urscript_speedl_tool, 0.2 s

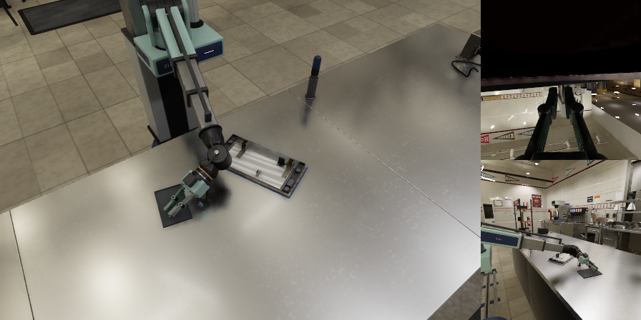R -225 853 554, -67 37 -64, 69 -1 -72, 11. Base. Camera 1647, -1 74 67, 100 1 0

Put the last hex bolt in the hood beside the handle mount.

speedl(in_tool([0.000, 0.003, 0.000, 0.00, -0.03, -0.01]), a=5)
rq_move(225)
set_base([0.000, 0.000, 0.00])
